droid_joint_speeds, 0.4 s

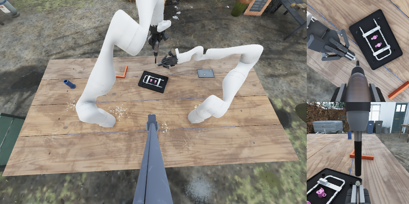R joints -43 87 -65 98 -8 37 112, 513 -89 105, -5 96 -27, 100 5 0, 2. L joints 60 47 55 51 143 -96 -59, 511 -49 292, 0 0 -100, -63 78 0, 34. Camera -104 -3 800, 36 -2 -93, -5 -100 0

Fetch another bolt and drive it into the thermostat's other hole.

[0.05, 0.02, -0.01, 0.01, 0.00, -0.06, 0.00, 1.00, 0.00, 0.00, 0.00, 0.00, 0.00, 0.00, 0.00, 1.00]
